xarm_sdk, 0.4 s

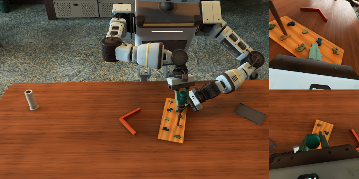R 561 35 181, 40 11 -91, 26 -97 0, 33. L 446 48 22, 15 -85 -50, -98 -17 -1, 0. Base. Camera 1350 -199 893, -78 1 -63, 2 100 0
right.set_servo_cartesian([561.3, 35.2, 181.2, -179.8, -24.7, 14.9])
right.set_gripper_position(252)
left.set_servo_cartesian([446.2, 47.9, 21.9, -179.0, -59.8, -80.9])
left.set_gripper_position(0)
base.move(0.0, 0.0, 0.0)

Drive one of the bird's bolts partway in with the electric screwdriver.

right.set_servo_cartesian([562.3, 35.2, 176.4, -179.8, -24.4, 14.9])
right.set_gripper_position(0)
left.set_servo_cartesian([444.3, 49.8, 8.2, -180.3, -58.1, -79.8])
base.move(0.0, 0.2, 0.0)
